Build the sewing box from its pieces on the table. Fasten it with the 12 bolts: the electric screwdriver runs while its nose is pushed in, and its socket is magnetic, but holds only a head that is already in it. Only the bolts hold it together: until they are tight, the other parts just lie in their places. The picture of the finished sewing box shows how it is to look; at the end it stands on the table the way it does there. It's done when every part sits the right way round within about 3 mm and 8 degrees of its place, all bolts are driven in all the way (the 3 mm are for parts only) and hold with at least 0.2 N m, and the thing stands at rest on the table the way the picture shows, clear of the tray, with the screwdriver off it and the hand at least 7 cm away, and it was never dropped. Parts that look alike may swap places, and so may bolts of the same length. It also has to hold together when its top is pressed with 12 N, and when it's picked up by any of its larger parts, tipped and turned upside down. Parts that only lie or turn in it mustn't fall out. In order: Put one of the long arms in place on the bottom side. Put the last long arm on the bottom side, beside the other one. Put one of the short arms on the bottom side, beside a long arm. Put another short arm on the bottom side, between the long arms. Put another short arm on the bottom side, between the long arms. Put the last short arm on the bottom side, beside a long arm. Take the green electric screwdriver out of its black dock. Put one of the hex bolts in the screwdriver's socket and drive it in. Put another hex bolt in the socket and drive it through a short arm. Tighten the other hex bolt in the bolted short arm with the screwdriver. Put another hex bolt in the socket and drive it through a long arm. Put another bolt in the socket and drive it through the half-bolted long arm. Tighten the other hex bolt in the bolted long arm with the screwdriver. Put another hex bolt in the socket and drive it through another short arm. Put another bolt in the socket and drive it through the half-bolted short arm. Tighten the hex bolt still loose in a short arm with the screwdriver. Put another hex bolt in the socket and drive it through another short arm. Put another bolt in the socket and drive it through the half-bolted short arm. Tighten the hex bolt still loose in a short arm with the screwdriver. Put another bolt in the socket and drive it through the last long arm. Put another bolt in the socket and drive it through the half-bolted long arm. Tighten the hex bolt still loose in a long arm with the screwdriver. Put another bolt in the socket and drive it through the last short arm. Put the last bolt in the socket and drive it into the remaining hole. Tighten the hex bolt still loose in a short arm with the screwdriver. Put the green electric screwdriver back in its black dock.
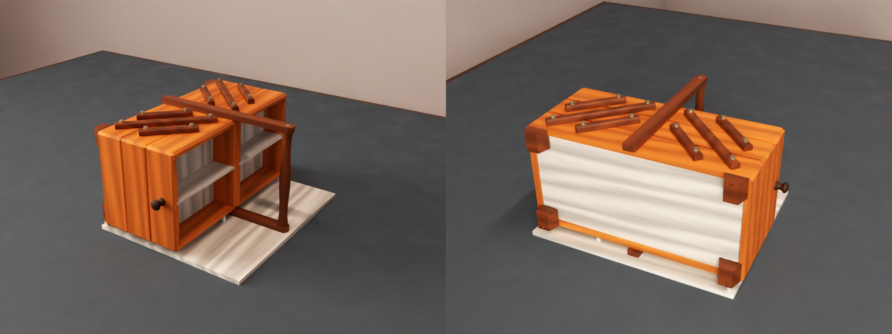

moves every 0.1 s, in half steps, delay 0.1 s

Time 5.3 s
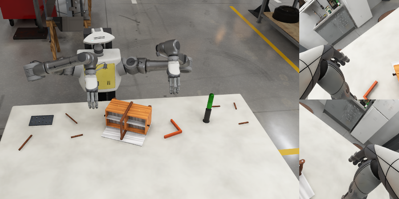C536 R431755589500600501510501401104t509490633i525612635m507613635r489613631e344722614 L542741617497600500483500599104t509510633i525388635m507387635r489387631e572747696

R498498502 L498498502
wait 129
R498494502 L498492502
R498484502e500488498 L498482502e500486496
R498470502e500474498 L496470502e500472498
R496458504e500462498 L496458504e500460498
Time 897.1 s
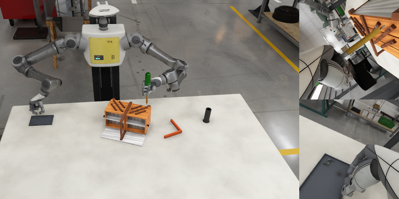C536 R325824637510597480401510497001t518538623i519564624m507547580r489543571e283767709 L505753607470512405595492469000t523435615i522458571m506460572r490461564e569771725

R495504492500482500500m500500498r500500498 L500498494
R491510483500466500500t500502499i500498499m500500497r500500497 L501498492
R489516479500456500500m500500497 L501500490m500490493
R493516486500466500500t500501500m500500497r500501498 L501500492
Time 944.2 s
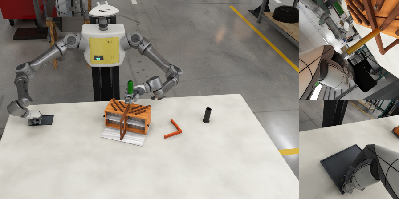C536 R326830617482598512584509553000t519544622i520557623m507547575r489544567e300764678 L480757589469512406594492468000t523435615i522458571m506460572r489461564e556772703

Rt499502499 L502498498
Rt499502499 L502498498
Rt499502499 L504498496
Rt499502500 L502498500
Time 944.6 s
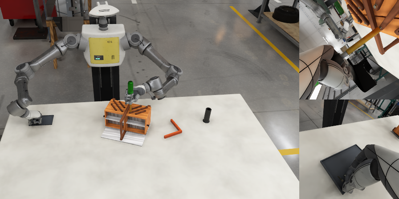C536 R326830617482598512584509553000t519544622i520557623m507547575r489544567e300764678 L480757588470513406595492468000t523435615i522458571m506460572r489461564e556771703

Rt499502500 L500498504
Rt499502500 L500498506
Rt499502499 Li501492490
Rt499502499
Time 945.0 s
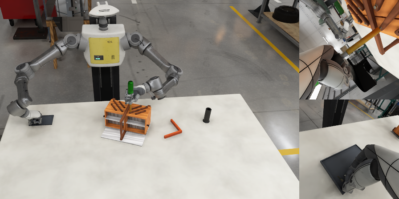C536 R326830617482598512584509553000t519544622i520557623m507547575r489544567e300764678 L480757588470513406595492469000t523435615i522458571m506460572r489461564e556771703

Rt499502499 Lm499490493
Rt499502500
Rt499502500
Rt499502500
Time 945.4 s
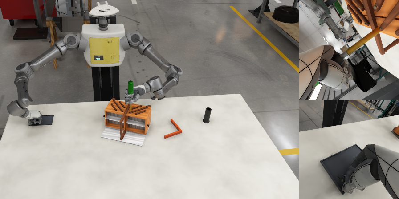C536 R326830617482598512584509553000t519544622i520557623m507547575r489544567e300764678 L480757588470513406595492469000t523435615i522458571m505460572r489461564e556771703

Rt499502499 Lm500490492
Rt499502499
Rt499502499
Rt499502500
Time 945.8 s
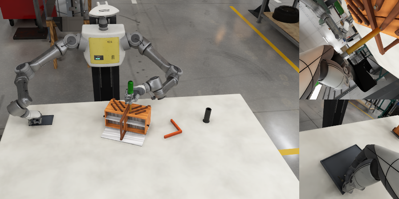C536 R326830617482598512584509553000t519544622i520557623m507547575r489544567e300764678 L480757588470513406595492469000t523435615i522458571m506460572r489461564e556771703

Rt499502500
Rt499502500
Rt499502499
Rt499502499
Rt499502499
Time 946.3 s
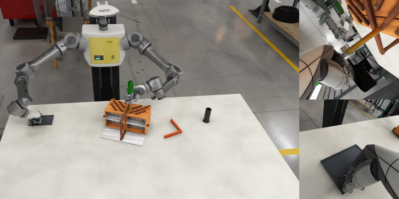C536 R326830617482598512584509553000t519544622i520557623m507547575r489544567e300764678 L480757588470513406595492469000t523435615i522458571m506460572r489461564e556771703

Rt499502500
Rt499502500
Rt499502500
Rt499502499
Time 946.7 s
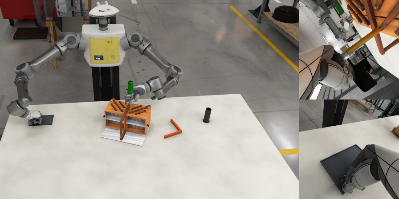C536 R326830617482598512584509553000t519544622i520557623m507547575r489544567e300764678 L480757588470513406595492469000t523435615i522458571m506460572r489461564e556771703

Rt499502499
Rt499502499
Rt499502500
Rt499502500
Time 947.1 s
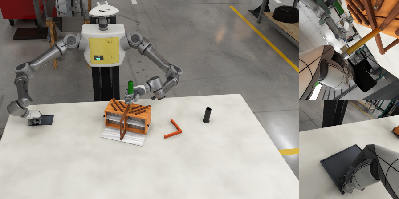C536 R326830617482598512584509553000t519544622i520557623m507547575r489544567e300764678 L480757588470513406595492469000t523435615i522458571m506460572r489461564e556771703

Rt499502500
Rt499502499
Rt499502499
Rt499502499 Lm500490491
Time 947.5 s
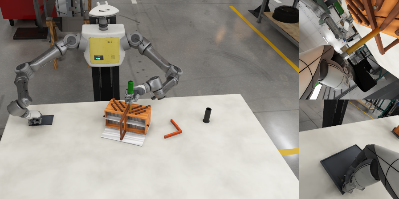C536 R326830617482598512584509553000t519544622i520557623m507547575r489544567e300764678 L480757588470512406595492469000t523435615i522458571m506460572r489461564e556771703

Rt499502499
Rt499502500
Rt499502500
Rt499502500
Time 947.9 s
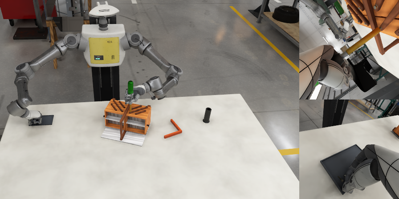C536 R326830617482598512584509553000t519544622i520557623m507547575r489544567e300764678 L480757588470513406595492469000t523435615i522458571m506460572r489461564e556771703

Rt499502499
Rt499502499
Rt499502499 Lm500490492
Rt499502500
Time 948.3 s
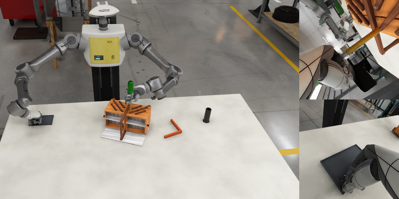C536 R326830617482598512584509553000t519544622i520557623m507547575r489544567e300764678 L480757588470513406595492469000t523435615i522458571m506460572r489461564e556771703

Rt499502500
Rt499502500
Rt499502499
Rt499502499
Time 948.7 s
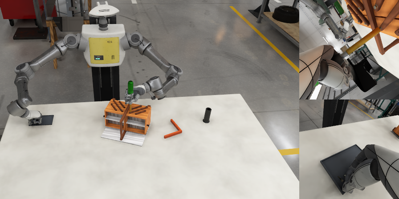C536 R326830617482598512584509553000t519544622i520557623m507547575r489544567e300764678 L480757588470512406595492469000t523435615i522458571m506460572r489461564e556771703

Rt499502499 L500500500
Rt499502500 L500502500
Rt499502500 L500504500
Rt499502500 L502506502
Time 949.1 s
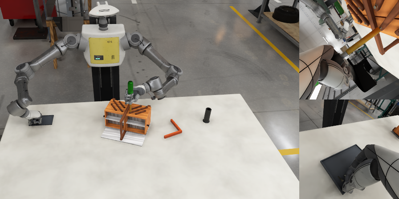C536 R326830617482598512584509553000t519544622i520557623m507547575r489544567e300764678 L480757588470513406595492468000t523435615i522458571m506460572r489461564e556771703

Rt499502499 L500506502
Rt499502499
Rt499502499 L502506500
Rt499502499
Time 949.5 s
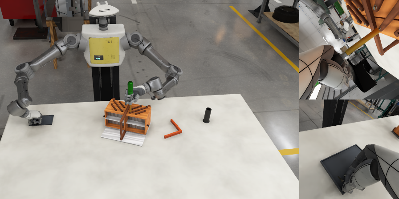C536 R326830617482598512584509553000t519544622i520557623m507547575r489544567e300764678 L480758588470513406595492468000t523435615i522458571m506460572r489461564e556772703

Rt499502500
Rt499502500
Rt499502500 L500504502
Rt499502499
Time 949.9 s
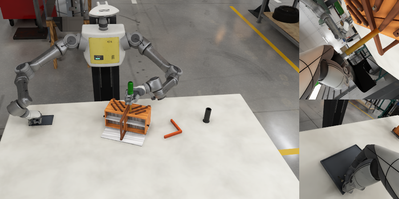C536 R326830617482598512584509553000t519544622i520557623m507547575r489544567e300764678 L480758588470513406595492468000t523435615i522458571m506460572r489461564e556772703

Rt499502499
Rt499502499
Rt499502500
Rt499502500
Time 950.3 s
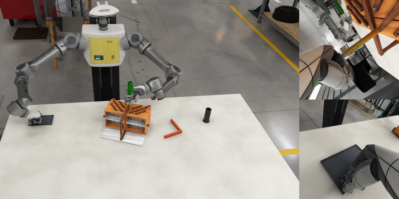C536 R326830617482598512584509553000t519544622i520557623m507547575r489544567e300764678 L480758588470513406595492468000t523435615i522458571m506460572r489461564e556772703

Rt499502500
Rt499502499 L500504502
Rt499502499
Rt499502499
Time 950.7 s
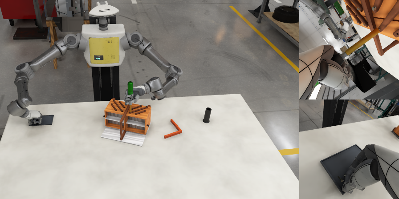C536 R326830617482598512584509553000t519544622i520557623m507547575r489544567e300764678 L480758588470513406595492468000t523435615i522458571m506460572r489461564e556772703

Rt499502499
Rt499502500 L500504502
Rt499502500
Rt499502500
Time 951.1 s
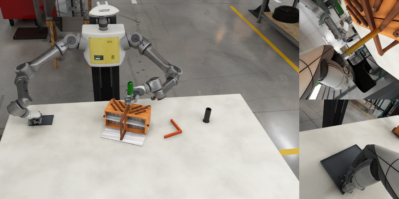C536 R326830617482598512584509553000t519544622i520557623m507547575r489544567e300764678 L480758588470513406594492468000t523435615i522458571m506460572r489461564e556772703

Rt499502499
Rt499502499 L502506500
Rt499502499
Rt499502499 L500504502
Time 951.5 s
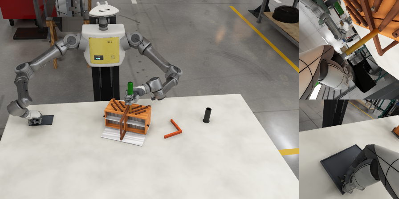C536 R326830617482598512584509553000t519544622i520557623m507547575r489544567e300764678 L480759588470514406595492468000t523435615i522458571m506460572r489461564e556772703

Rt499502500
Rt499502500
Rt499502500
Rt499502499
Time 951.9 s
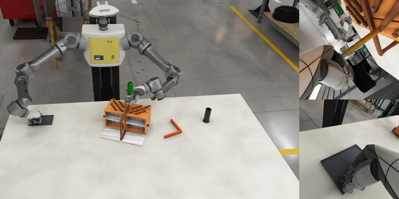C536 R326830617482598512584509553000t519544622i520557623m507547575r489544567e300764678 L480759588470513406594492468000t523435615i522458571m506460572r489461564e556772703

Rt499502499 L502504502
Rt499502499
Rt499502499
Rt499502500
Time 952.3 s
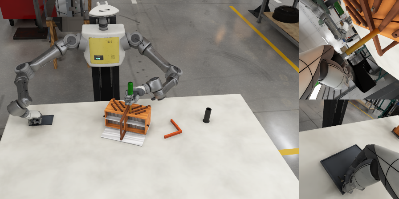C536 R326830617482598512584509553000t519544622i520557623m507547575r489544567e300764678 L480759588470513406595492468000t523435615i522458571m506460572r489461564e556772703

Rt499502500
Rt499502500
Rt499502499 L500506502
Rt499502499
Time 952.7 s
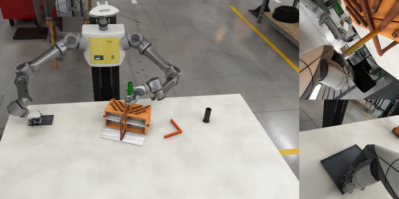C536 R326830617482598512584509553000t519544622i520557623m507547575r489544567e300764678 L480759588470513406595492468000t523435615i522458571m506460572r489461564e556772703

Rt499502499
Rt499502499 L502504500
Rt499502500
Rt499502500
